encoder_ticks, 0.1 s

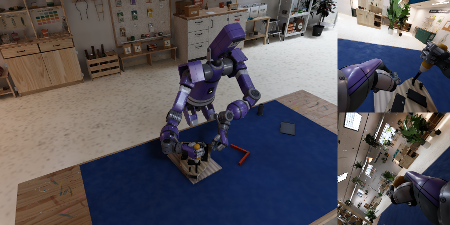R joints 53 39 17 58 118 -74 5, 571 -385 237, 18 98 5, 98 -18 4, 0, tips 36 63 103, 20 35 70, 5 34 69, -9 32 64. L joints 93 -9 -84 71 32 -49 110, 519 -310 137, -9 -72 -68, -99 -1 14, 0, tips 35 -65 102, 21 -42 64, 5 -40 64, -10 -38 58. Torso joints 408. Base. Camera 1389 -964 1104, -77 34 -54, 44 90 -5
2648,2487,2240,2705,3385,1203,2102,0,36,63,103,20,35,70,5,34,69,-9,32,64,3110,1950,1088,2855,2415,1493,3302,0,35,-65,102,21,-42,64,5,-40,64,-10,-38,58,408,0,0,2048

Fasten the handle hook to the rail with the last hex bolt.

2649,2487,2239,2701,3383,1202,2096,0,34,66,101,21,44,57,5,45,61,-10,41,53,3110,1950,1088,2855,2415,1493,3302,0,35,-65,102,21,-42,65,5,-40,64,-10,-38,59,408,0,0,2048
